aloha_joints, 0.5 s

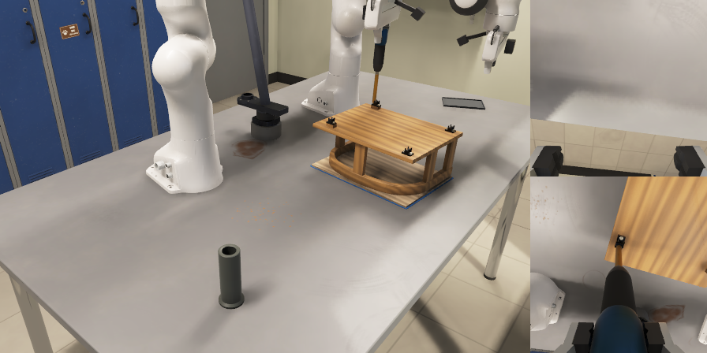R joints 33 -1 30 119 -1 61 52, 312 124 339, 3 0 -100, 19 -98 0, 34. L joints -35 -5 25 141 3 44 -2, 523 441 230, 0 0 -100, -17 99 0, 80. Camera 939 -1093 620, -58 67 -47, 76 65 0
[-0.618, -0.092, 0.445, 2.456, 0.055, 0.771, -0.041, 1.00, 0.569, -0.020, 0.524, 2.076, -0.010, 1.071, 0.914, 0.43]

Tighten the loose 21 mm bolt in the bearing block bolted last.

[-0.618, -0.091, 0.445, 2.456, 0.055, 0.771, -0.040, 1.00, 0.570, -0.018, 0.524, 2.085, -0.014, 1.057, 0.918, 0.00]
